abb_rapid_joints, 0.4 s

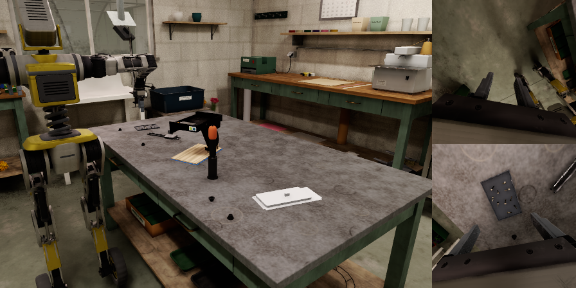R joints 99 82 -120 76 97 -70 -81, 378 -566 894, 0 1 -100, -96 29 0, 110. L joints 100 21 -97 72 100 -89 4, 528 100 1037, 0 0 -100, -73 -68 0, 45. Torso joints 446. Base. Camera -1544 239 1336, 76 -56 -32, -59 -81 0
T_ROB_R: MoveAbsJ [98.9,81.5,-119.8,75.7,97.0,-69.9,-80.9], vmax, fine, tool0;
T_ROB_R: g_MoveTo 110.0;
T_ROB_L: MoveAbsJ [100.0,21.1,-97.4,72.5,100.2,-89.2,3.6], vmax, fine, tool0;
T_ROB_L: g_MoveTo 45.3;
Set_torso [446.2];
Set_base [0.0,0.0,0.0];

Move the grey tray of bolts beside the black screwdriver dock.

T_ROB_R: MoveAbsJ [97.0,83.5,-120.0,74.2,97.3,-68.3,-91.8], vmax, fine, tool0;
